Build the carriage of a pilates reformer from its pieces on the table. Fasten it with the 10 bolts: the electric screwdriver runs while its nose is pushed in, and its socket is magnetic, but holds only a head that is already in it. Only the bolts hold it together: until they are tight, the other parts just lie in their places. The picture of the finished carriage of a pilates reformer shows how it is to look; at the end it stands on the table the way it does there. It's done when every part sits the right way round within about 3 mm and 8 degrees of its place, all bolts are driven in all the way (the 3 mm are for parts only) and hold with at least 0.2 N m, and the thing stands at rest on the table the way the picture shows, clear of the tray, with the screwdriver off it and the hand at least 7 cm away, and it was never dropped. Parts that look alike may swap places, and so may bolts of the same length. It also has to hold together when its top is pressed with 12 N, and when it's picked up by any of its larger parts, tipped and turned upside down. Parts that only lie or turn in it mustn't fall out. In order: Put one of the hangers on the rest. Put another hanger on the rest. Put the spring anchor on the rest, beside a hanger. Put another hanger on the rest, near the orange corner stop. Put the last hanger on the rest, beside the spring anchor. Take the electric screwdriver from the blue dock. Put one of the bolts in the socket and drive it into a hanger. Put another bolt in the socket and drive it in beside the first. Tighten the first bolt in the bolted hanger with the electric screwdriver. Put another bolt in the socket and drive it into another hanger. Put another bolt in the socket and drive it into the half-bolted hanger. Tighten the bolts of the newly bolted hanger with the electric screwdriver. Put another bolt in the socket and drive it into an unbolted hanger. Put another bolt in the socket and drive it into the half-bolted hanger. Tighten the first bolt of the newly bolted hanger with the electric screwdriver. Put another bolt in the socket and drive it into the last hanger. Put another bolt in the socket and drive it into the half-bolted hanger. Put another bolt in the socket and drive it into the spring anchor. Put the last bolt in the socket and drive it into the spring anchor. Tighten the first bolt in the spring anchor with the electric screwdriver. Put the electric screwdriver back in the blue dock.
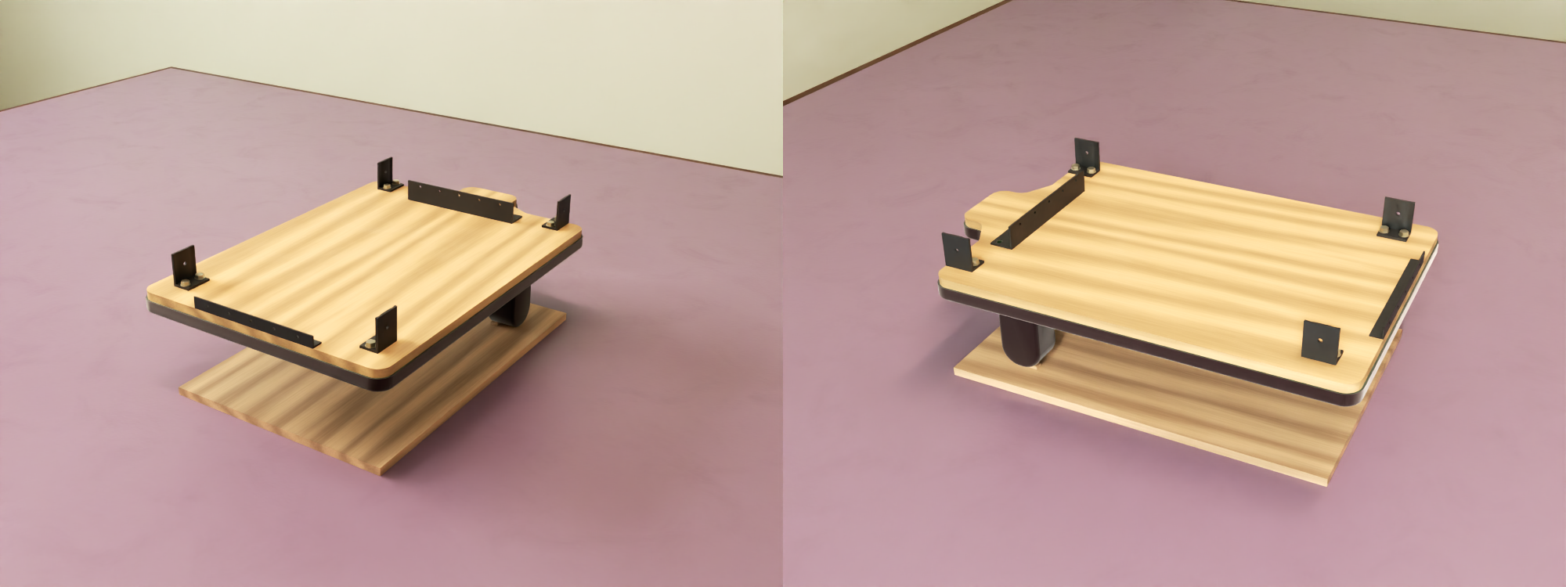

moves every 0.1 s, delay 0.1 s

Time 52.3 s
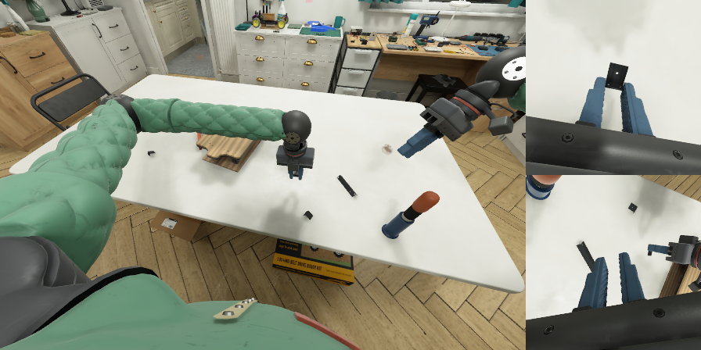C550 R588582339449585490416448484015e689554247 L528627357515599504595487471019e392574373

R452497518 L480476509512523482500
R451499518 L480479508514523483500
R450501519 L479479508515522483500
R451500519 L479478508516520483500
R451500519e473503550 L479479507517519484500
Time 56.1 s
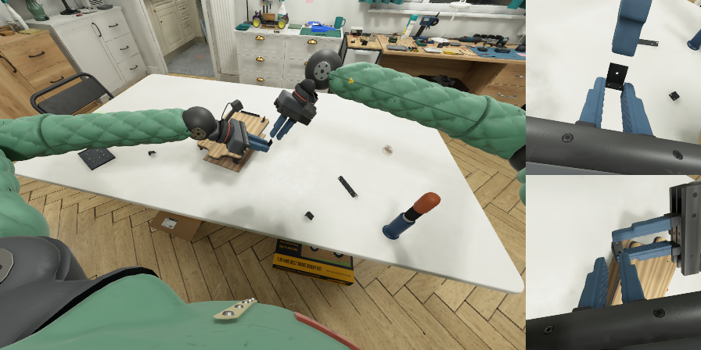C550 R508591370449586490416448484015e648562319 L503600368584551516519501402019e334566330

R496507497500500501500
R495509497
R495508497
R496506498
hold
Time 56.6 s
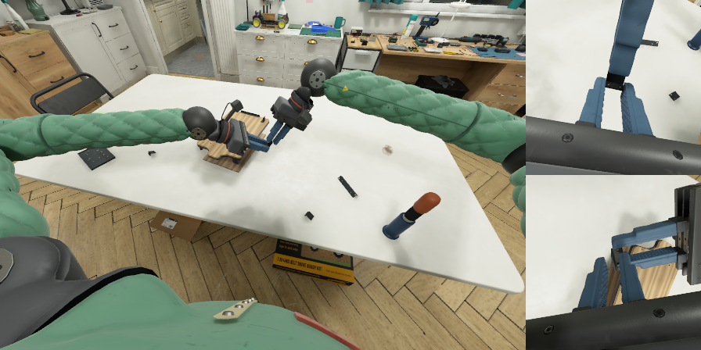C550 R506595369448585490416447484015e646565319 L503600368584551516519501402019e334566330

R500500498
R501499498500500500485
hold
hold
hold
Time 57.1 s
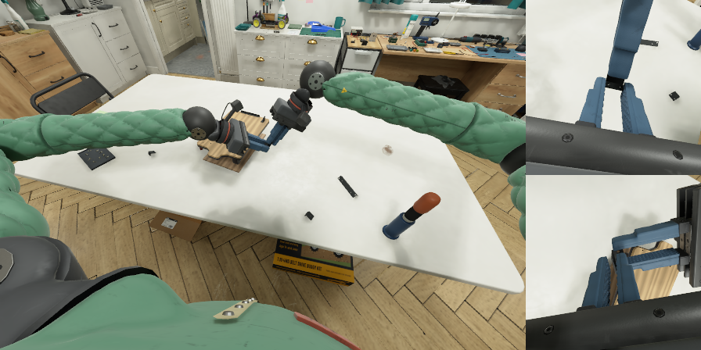C550 R505596369448585490416447484001e646566320 L503600368584551516519501402020e334566330

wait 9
L500499499500500500516
hold
hold
hold
L501498498
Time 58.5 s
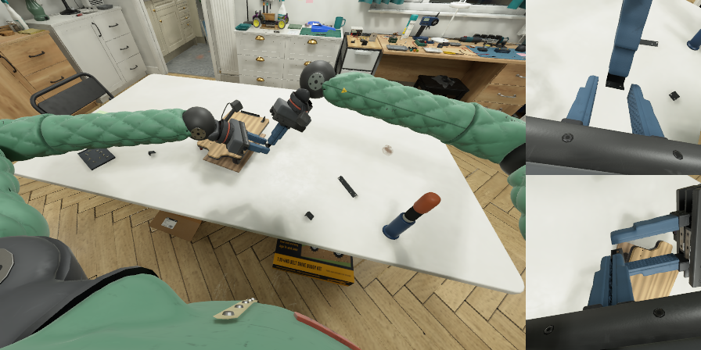C550 R505597369448585490416447484001e646566320 L503600369585551516518500402035e334566329

R501496500500501500500 L498496498
R500494501500502499500 L493494497
R495495502499504495500 L485491496
R489499504498508491500 L476489496
R478503507497513487500e467476527 L465489498
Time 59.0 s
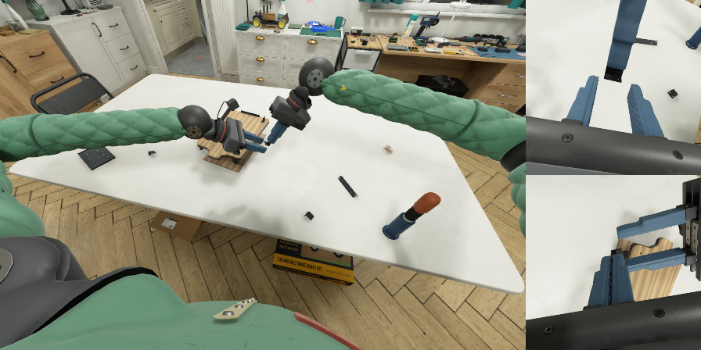C550 R504595369451587491414450487001e644563321 L499598368584551516518501402035e331564326

R468508509496517483500 L458491500
R462512509497520480500 L453494502
R460517509498522478500 L449498503
R464515508499521480500 L448498503
R469514507500519483500 L447499502e482486455
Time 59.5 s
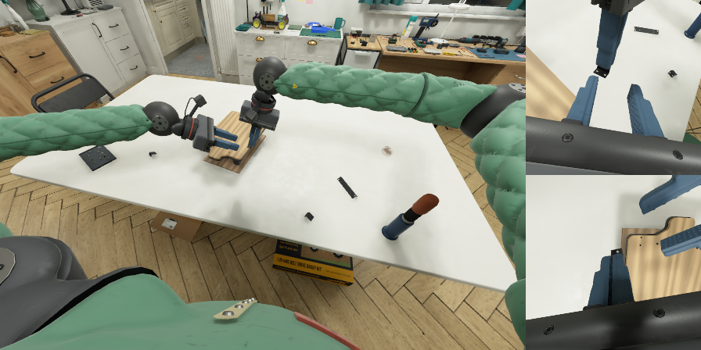C550 R488603375479598496404480519001e620550339 L476596369584551516519500402035e318555303

R477514505501515487500e452488518 L450499502
R484514504502510491500 L455499503e489490465
R491514503502505495500 L463498503
R496516500500502498500 L472499503
R499510500500501500500 L482498502
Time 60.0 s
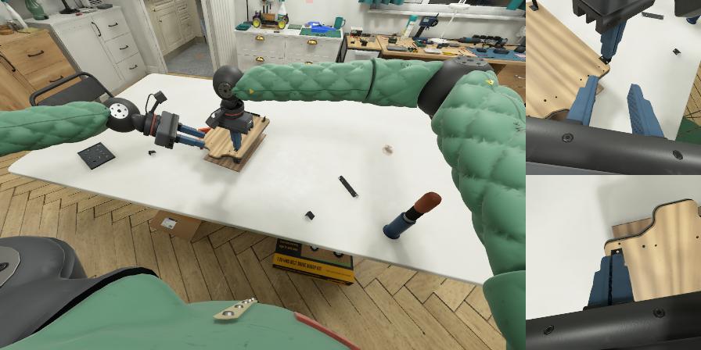C550 R477609378500600499409500541001e599543348 L453595371584551516519500402035e311546281

R501507499 L489500500
R501503499 L495499499
hold
hold
L501499499
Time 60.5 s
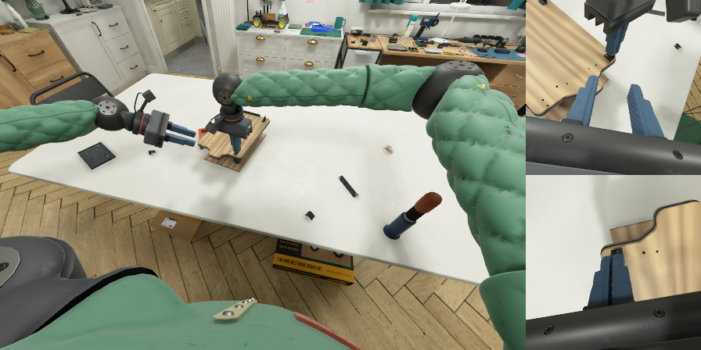C550 R476614378501600499409501543001e598545348 L445595372584551516518500402035e309544276

hold
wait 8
R502499498
R502501499
R502503499
R502503500
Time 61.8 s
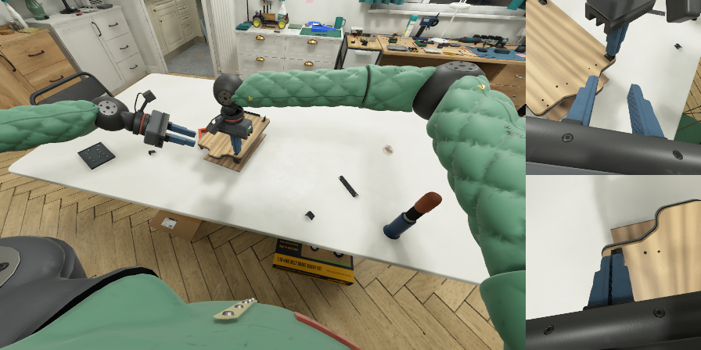C550 R477614378501600499409501542001e598545348 L445595372584551516518500402035e309544277

R502502500
R501501499
hold
hold
hold
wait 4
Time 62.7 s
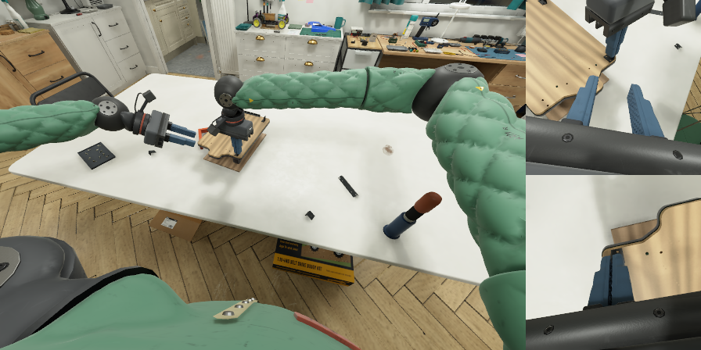C550 R477615379501600499409501542001e599546348 L445595372584551516518500402035e309544277

hold
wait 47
R501500499500500500514
R501500499500500500512
hold
hold
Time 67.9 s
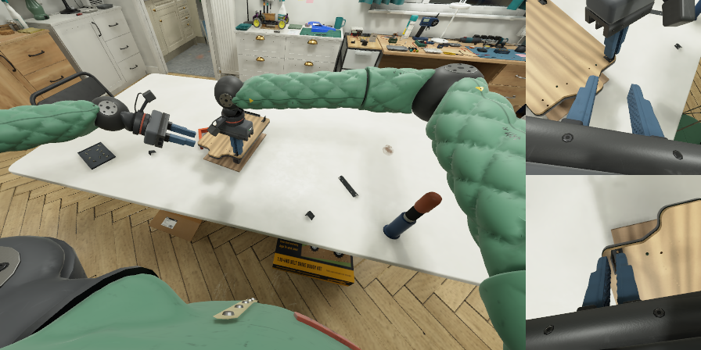C550 R477616379501600499409501542015e599546348 L445595372584551516518500402035e309544277

R501497499 L502498499499500500493
R501494499 L504497498497498500500
R501491499500500500509 L508495498493495499484
R503486499 L514493497487492498500
R507483498500502500540 L519491496481488498495
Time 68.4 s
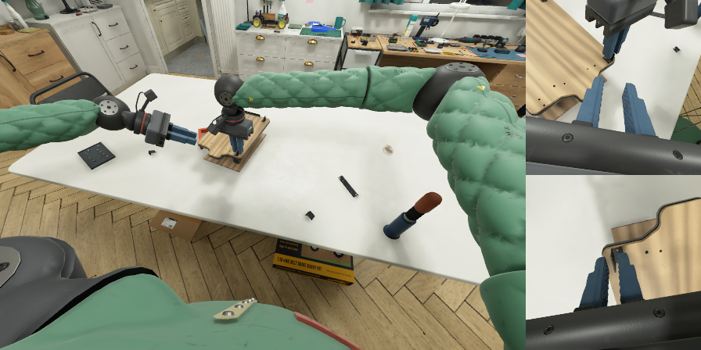C550 R477615379501600499409501542013e599545348 L446595372584552516520497402023e310544277

R516483496500504500538e512491496 L523489495476485498500
R526486494500506501540 L526487494473483497500
R538493492500509500540 L528486494471482496500
R545502490500511500529 L529487494472482496500
R551506489500512500500 L529485495472481497500
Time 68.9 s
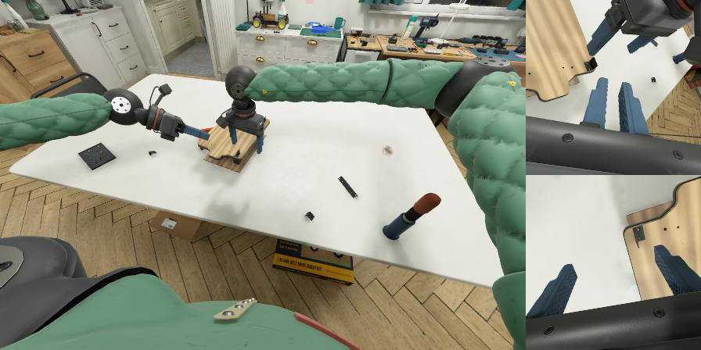C550 R488609377500600499414501550100e609542344 L458590370582555516545454423014e312547287

R554508488500512500500 L528486495472481497500
R553508489500512500500 L526487495473482497500
R553508489500512499500e541503475 L524487495475482496500
R552508489500512499500 L522489496477484497500e511505525
R551506490500512500500 L519491496480486497500
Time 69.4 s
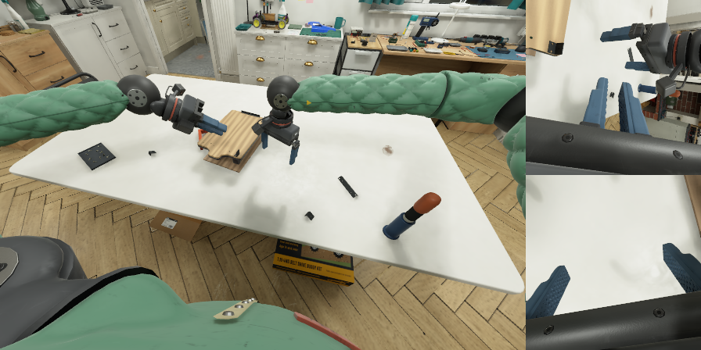C550 R512613372500600499426500567110e634543330 L471584368580558515559426468014e316554300

R552505490500512500500 L517491497484488498500
R553510488500512500500 L513497496487491499500
R554507489500512500500 L509495498491494499500
R552507490500512500500 L505496498495496499500
R551507490500512499500 L503497498
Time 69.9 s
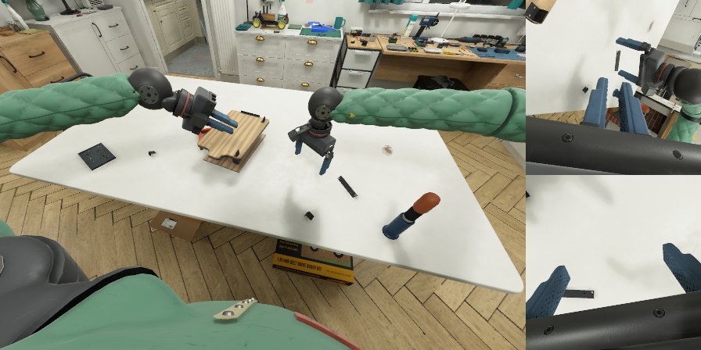C550 R543618366500600500444500583110e656545312 L479581367579559515559420508014e320554309

R548507489500511499500
R544507489500510500500
R540506490500509500500e522503470
R535504491500508500500
R532503492500508500500
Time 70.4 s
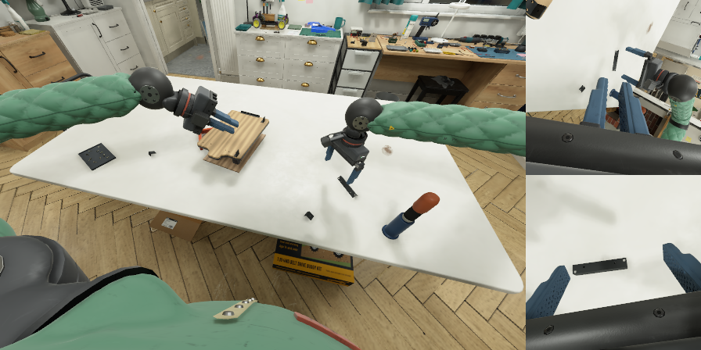C550 R567622361500600500462500592110e671548293 L479580367579559515558419510014e320554309

R527503494500507500500
R522503496500505500500
R516502497500503500500
R510501497500502499500
R504499498
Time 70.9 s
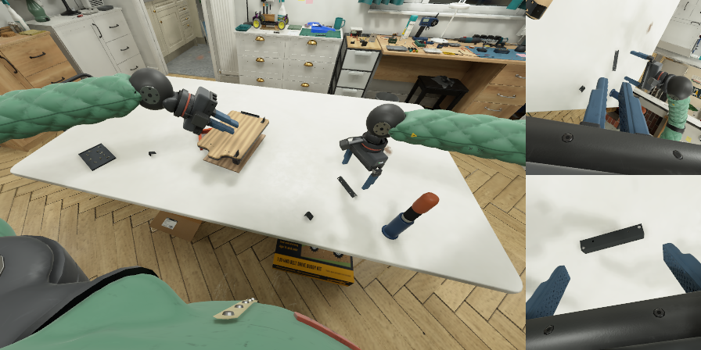C549 R580625358500600500472500596110e678549281 L479581367579559515558419510014e320554309

hold
hold
hold
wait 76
R500501499 L503498498
R499504498500499501500 L507498498
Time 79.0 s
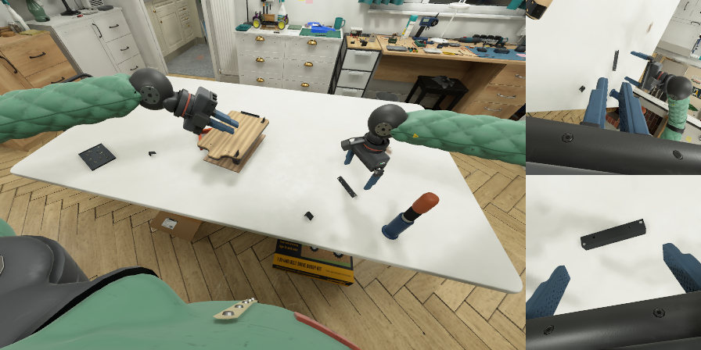C549 R581625358501600500473501596110e678549281 L479581367579559515558419510014e320554309

R498509498500498501500 L515499497
R497516499500497500500e496506507 L523499496
R497521499500497500500 L530499495e521509535
R497523498500497500500e496510508 L536499494
R498524497500498500500 L538500493e529515542
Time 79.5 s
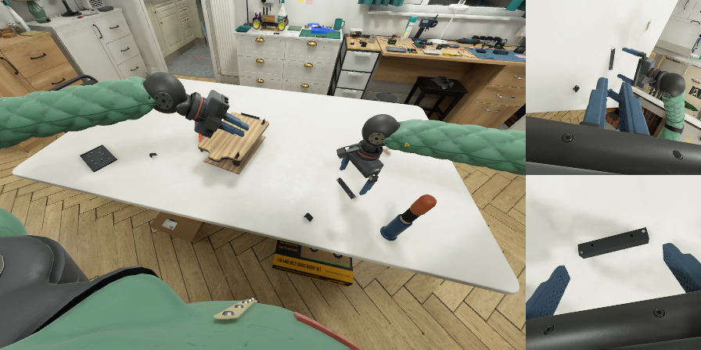C549 R579633358500600499469501595110e677554282 L488582366579559515558419510014e325557319

R499514500 L533495494
R499510499 L523496494
R499508498 L514500494500499500500
R500502499 L507498496
L503499498
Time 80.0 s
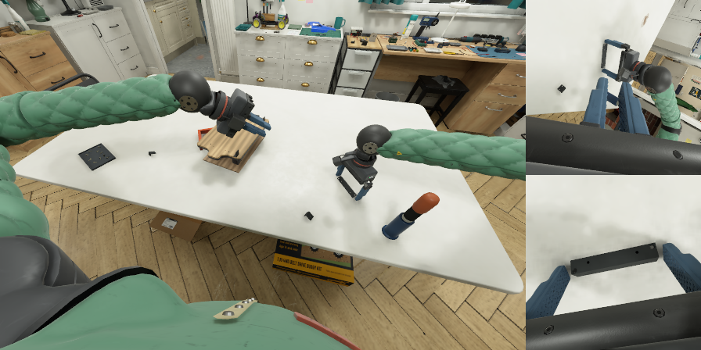C550 R578640357500600499468501595110e676555284 L502580363579559515558419510014e336560333

R500499499
hold
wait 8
R500499499500500500460
R500499499500500500460
R500499499500500500460
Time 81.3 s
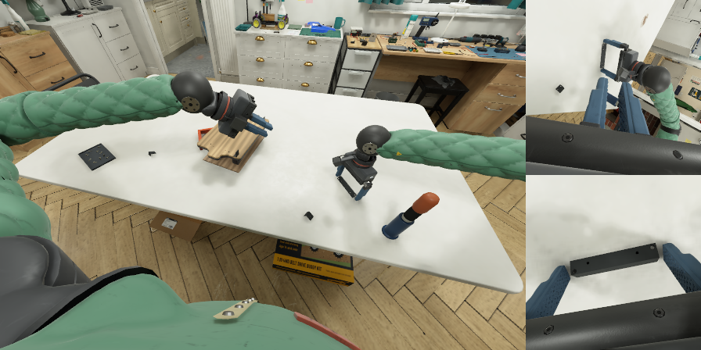C550 R578640357500600499468501595110e676555284 L503580363579559516558419511014e336560334

R501499499501500500460
R501499499501500500490
R500499499500500500490
R500499499500500500490
R500496499
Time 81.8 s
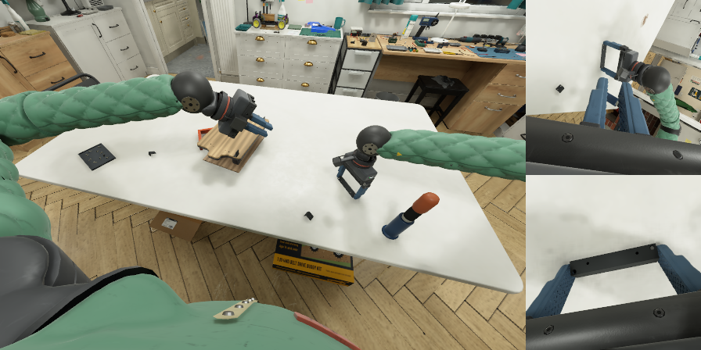C550 R578640358500600500468500595097e676555284 L503580363579559516558419511014e336560334

R500491499
R499485499500502501500
R497480500499505503500
R493479500498511505500
R488480499497517507500
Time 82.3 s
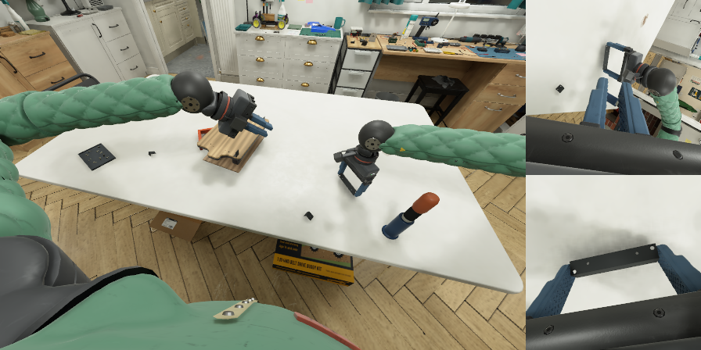C550 R578636357499600500470500595097e677553283 L503580363579559516558419511014e336560334

R484482500495523509500
R481485501494527511500
R479487502493529512500
R479487502491530512500
R479487501489529511500e498505504
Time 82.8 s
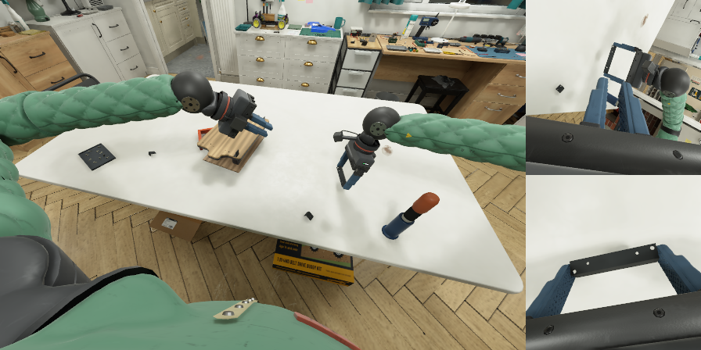C550 R569626359480598495514508599097e677555283 L503580363579559516558419511014e336560334

R479486501489529511500
R479486501487529511500
R479487500485528511500
R478486501484528510500
R479486501483527509500e496504506
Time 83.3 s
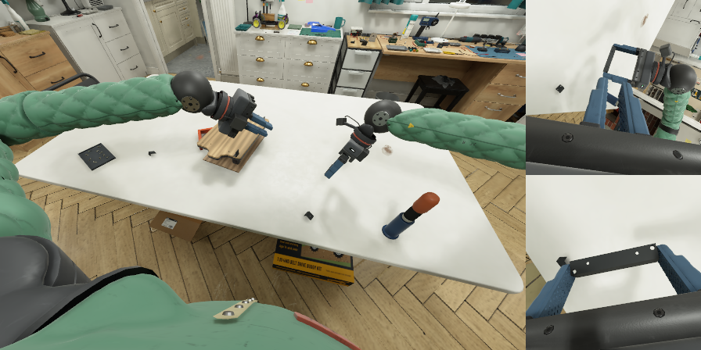C550 R557620360457589490558537573097e676557283 L503580363579559516558419511014e336560334

R480486502482526510500
R480486502481525510500
R479487501479524509500
R479486501478523509500
R480486501477522509500e496505508
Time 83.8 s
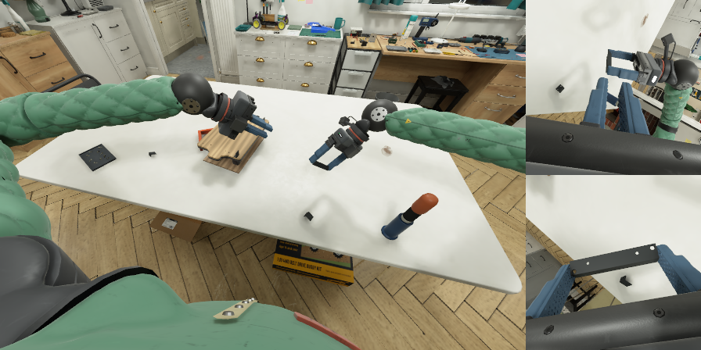C550 R546614361437576486573565521097e675561285 L503581363579559516558419511014e336560334

R481485501476521509500 Le503503504
R481485501475520508500
R481483501474519508500
R480486501473517508500
R481486502473516508500
